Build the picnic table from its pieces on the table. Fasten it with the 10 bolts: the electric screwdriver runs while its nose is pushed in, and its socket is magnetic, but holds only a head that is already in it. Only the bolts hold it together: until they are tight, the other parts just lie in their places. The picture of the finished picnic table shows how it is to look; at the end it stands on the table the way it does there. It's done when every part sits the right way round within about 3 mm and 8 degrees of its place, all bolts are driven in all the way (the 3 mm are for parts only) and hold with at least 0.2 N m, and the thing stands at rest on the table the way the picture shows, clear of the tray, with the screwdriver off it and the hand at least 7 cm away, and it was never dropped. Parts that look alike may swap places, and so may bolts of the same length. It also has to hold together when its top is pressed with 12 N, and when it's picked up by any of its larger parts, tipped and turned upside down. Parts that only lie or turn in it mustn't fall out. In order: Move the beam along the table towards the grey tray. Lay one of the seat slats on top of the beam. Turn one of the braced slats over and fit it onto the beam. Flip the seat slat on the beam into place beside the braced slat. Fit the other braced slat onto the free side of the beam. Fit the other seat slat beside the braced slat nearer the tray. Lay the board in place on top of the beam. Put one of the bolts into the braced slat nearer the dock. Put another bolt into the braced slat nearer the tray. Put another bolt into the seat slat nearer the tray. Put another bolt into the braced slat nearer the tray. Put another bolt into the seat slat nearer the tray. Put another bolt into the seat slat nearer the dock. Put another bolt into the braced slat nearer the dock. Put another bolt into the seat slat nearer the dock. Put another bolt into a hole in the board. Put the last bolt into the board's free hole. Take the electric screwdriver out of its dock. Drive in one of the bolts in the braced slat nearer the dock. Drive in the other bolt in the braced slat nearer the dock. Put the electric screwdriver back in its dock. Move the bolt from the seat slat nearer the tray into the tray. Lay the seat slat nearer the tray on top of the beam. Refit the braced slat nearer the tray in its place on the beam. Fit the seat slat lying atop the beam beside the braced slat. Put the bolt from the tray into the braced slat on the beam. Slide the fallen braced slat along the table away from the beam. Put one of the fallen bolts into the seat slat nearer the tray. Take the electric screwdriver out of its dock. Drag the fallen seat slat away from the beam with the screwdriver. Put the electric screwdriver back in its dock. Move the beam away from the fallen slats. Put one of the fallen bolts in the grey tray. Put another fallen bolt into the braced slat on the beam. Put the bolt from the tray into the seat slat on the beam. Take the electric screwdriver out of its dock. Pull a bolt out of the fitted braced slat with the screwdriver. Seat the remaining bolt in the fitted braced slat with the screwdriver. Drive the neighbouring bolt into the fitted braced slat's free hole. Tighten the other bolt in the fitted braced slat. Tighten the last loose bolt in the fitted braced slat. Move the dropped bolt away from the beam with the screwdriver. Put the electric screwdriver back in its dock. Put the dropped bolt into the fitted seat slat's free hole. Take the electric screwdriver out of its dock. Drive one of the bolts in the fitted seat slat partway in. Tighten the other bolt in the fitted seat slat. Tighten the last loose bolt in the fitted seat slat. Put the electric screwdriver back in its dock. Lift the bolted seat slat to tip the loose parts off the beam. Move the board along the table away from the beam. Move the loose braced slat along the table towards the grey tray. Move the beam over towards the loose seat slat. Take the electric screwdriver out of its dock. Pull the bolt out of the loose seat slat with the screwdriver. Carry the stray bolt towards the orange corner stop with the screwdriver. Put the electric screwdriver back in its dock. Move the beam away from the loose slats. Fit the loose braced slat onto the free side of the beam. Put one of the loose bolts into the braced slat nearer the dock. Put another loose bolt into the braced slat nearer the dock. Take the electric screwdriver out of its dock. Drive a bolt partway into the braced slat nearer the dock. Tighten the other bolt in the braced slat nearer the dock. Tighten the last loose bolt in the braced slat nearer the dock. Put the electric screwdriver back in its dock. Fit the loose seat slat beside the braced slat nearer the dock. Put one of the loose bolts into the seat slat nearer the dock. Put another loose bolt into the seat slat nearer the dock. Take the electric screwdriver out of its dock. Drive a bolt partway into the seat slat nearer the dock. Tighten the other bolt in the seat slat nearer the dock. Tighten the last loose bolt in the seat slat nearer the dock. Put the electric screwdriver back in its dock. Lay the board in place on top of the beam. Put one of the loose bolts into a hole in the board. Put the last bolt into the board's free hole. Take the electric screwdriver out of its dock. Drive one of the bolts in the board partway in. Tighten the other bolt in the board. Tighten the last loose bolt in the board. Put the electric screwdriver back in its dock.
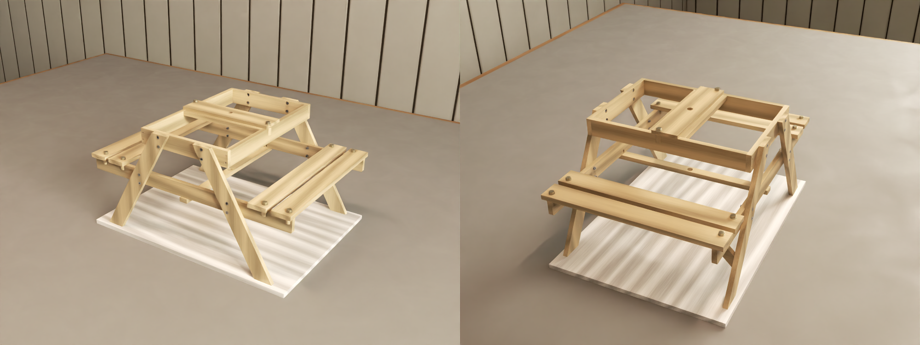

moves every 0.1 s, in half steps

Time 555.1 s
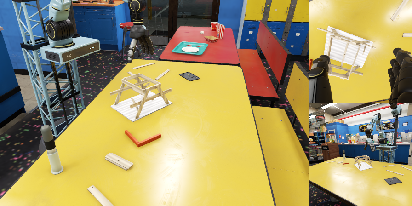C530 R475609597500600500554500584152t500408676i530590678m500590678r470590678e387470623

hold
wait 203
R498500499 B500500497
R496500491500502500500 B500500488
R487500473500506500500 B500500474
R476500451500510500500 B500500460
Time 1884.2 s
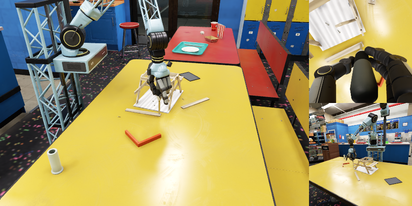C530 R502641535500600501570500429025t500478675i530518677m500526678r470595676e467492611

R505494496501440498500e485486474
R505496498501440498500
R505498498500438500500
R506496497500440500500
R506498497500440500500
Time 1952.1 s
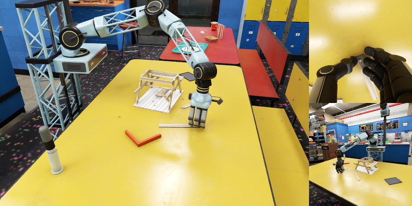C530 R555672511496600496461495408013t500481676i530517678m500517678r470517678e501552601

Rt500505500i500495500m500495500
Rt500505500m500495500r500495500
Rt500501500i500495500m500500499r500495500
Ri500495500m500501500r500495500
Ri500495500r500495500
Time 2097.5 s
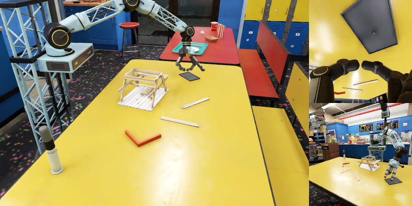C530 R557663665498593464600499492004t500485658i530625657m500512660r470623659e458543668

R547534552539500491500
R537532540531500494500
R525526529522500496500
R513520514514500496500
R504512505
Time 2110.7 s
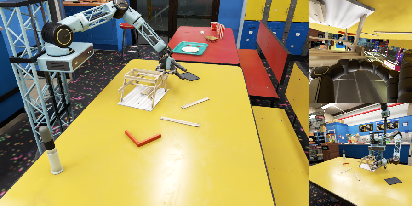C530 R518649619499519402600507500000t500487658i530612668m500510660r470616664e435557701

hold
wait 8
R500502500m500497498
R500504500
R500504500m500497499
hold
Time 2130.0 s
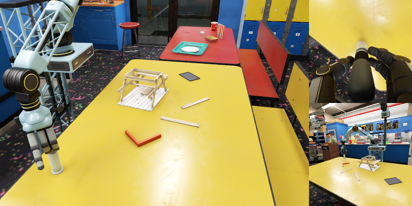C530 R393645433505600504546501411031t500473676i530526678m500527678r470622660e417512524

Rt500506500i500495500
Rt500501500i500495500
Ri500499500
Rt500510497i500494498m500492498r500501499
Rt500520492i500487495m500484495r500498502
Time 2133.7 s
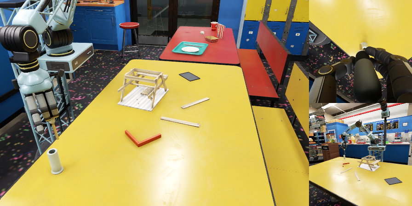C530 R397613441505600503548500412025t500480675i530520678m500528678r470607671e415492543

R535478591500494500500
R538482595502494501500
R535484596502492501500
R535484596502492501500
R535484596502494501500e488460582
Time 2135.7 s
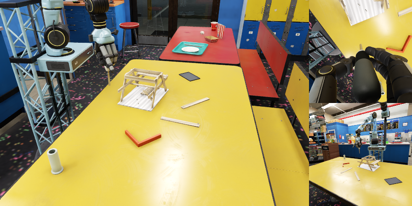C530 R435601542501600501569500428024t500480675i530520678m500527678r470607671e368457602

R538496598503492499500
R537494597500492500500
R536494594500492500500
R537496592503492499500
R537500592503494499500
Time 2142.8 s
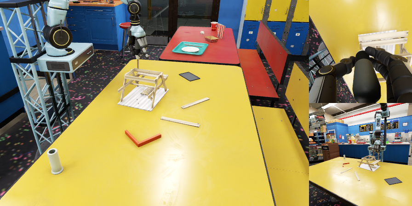C530 R468616631500600500583500445024t500480675i530519677m500527678r470607671e389463627

R495496504498498492500
R497496501498500495500
R500496500
hold
hold
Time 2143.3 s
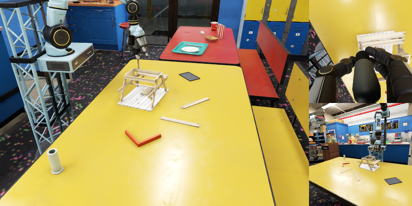C530 R468616632504600498584496445024t500480675i530519677m500527678r470607671e387462626

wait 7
R498498499
R498500499
R498504499
R500508500
R500510500
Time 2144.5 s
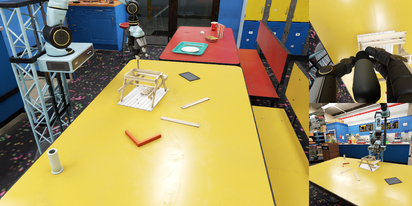C530 R468617632503600498584496445024t500480675i530519677m500527678r470607671e388462627

R498508499
hold
R497500496
R498498495
R499498493
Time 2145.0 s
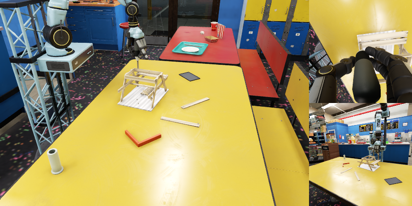C530 R467619631503600498584496446024t500480675i530519677m500527678r470607671e389463627

R498498495
R497498494
R498496495
R498496495
R498498495
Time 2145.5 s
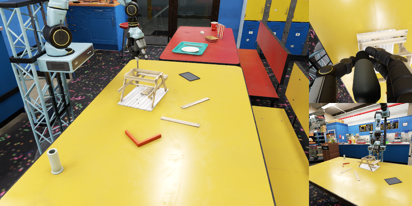C530 R467619630504600498584496446024t500480675i530519677m500527678r470607671e388462627

R497498496
hold
hold
R500496500
R502492501
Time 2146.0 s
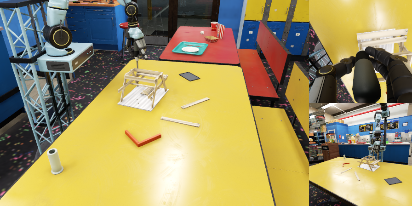C530 R467619629504600498584496445024t500480675i530519677m500527678r470607671e388462626

R500486500
R497484496
R495488488
R494494486
R496496491
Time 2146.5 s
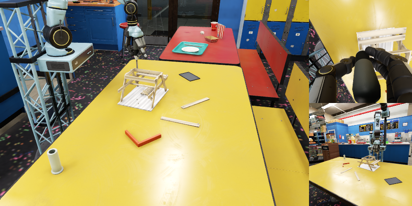C530 R466616627504600498584496446024t500480675i530519677m500527678r470607671e386461624

hold
hold
hold
hold
Rm500477491
hold
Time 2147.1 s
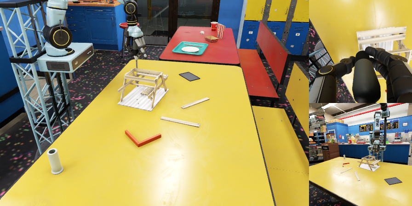C530 R466616627504600498584496445024t500480675i530519677m500527678r470607671e386461624

hold
hold
Rt500523490
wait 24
R501498498
R499498497
R499500497
R498502499
R500504500
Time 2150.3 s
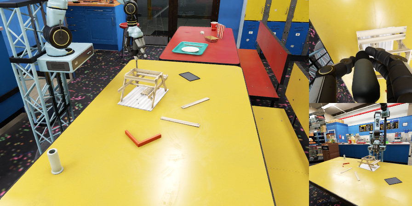C530 R466617627504600498584496445024t500480675i530519677m500527678r470607671e386461624

R500504500
R500504500
R499504502m500477492
R501506503
R501508503
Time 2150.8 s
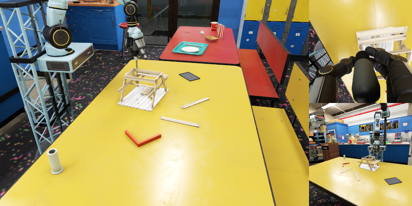C530 R466618627504600499584496445024t500480675i530519677m500527678r470607671e387462625

R501508503
hold
hold
hold
hold
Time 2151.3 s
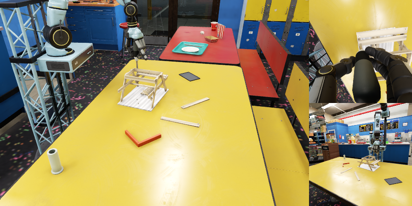C530 R466618627504600499584496446024t500480675i530519677m500527678r470607671e388462625

R500500500
R500498500
hold
hold
hold
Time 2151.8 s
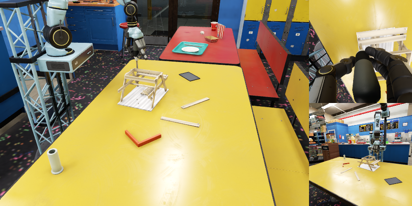C530 R466618627504600499584496446024t500480675i530519677m500527678r470607671e387462625

hold
hold
hold
hold
hold
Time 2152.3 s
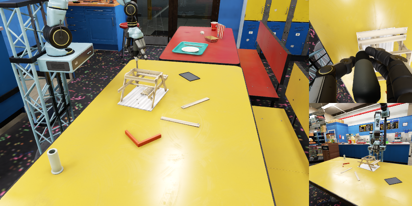C530 R466618627504600499584496445024t500480675i530519677m500527678r470607671e387462625

hold
R500500500
R498496499
R499494497
R499494497
R499494497
hold
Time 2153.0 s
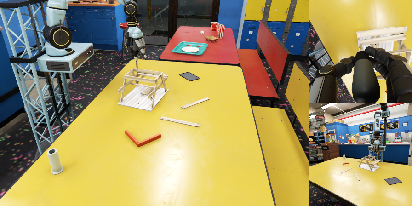C530 R466617627503600498584496445024t500479676i530519677m500527678r470607671e387462625

hold
hold
hold
hold
hold
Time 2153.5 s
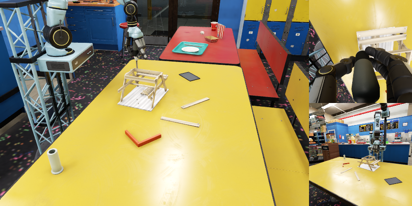C530 R466617627504600498584496445024t500479676i530519677m500527678r470607671e387462625

hold
hold
hold
hold
R500498500
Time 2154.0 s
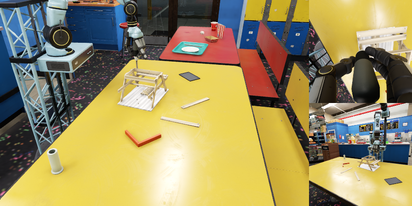C530 R466617627504600498584496445024t500479676i530519677m500527678r470607671e387462625

R499498502
R498498504
hold
hold
hold
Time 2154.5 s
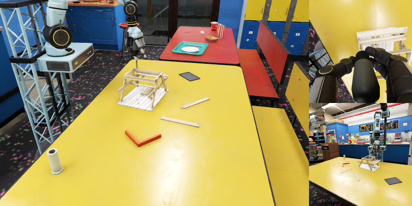C530 R466617627504600498584496445024t500479676i530519677m500527678r470607671e386462625

hold
hold
hold
hold
hold
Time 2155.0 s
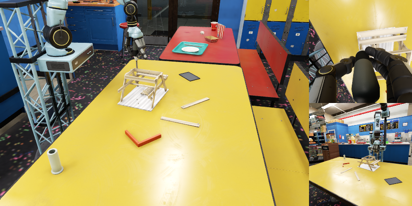C530 R466617627504600498584496445024t500479676i530519677m500527678r470607671e386462625

hold
hold
R500500500
R501502498
R501504498
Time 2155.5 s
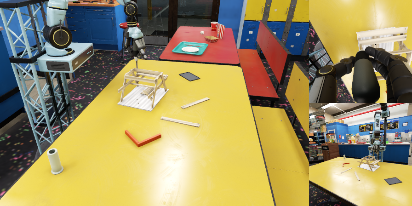C530 R466618627504600498584496445024t500479675i530519677m500527678r470607671e387462625

hold
hold
hold
hold
hold
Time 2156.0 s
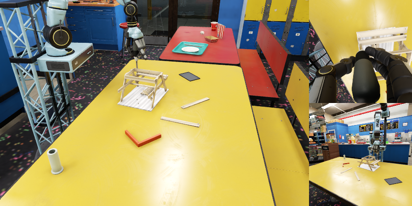C530 R466618627504600498584496445024t500479675i530519677m500527678r470607671e387462625

hold
hold
R500504500
R499506502
R497508501
R498510499
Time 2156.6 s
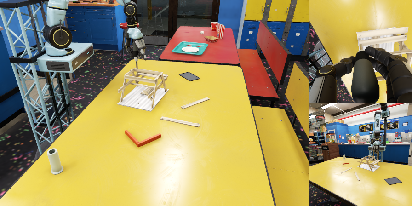C530 R466618627504600498584496445024t500479675i530519677m500527678r470607671e387462625

hold
hold
hold
Rt500525488i500482493m500480494
hold
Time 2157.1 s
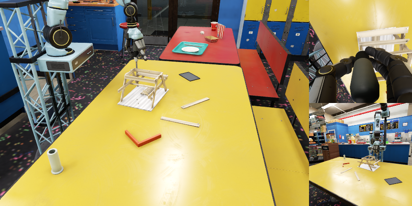C530 R466619627504600498584496446024t500479675i530519677m500527677r470607671e388462625

hold
hold
hold
hold
Ri500481492
